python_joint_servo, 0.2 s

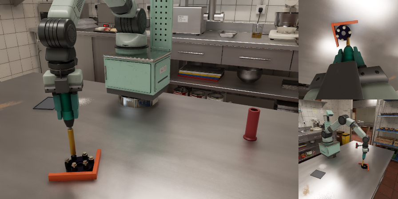R joints -5 51 8 81 -8 49 -18, 564 71 173, -1 0 -100, 56 -83 0, 33. Camera 1084 568 480, -84 -40 -36, -42 91 0
arm.servo_j([-0.094, 0.892, 0.139, 1.406, -0.146, 0.863, -0.314])
arm.gripper.move(0.033)

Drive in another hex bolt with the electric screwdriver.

arm.servo_j([-0.096, 0.897, 0.137, 1.410, -0.148, 0.852, -0.312])
arm.gripper.move(0.000)
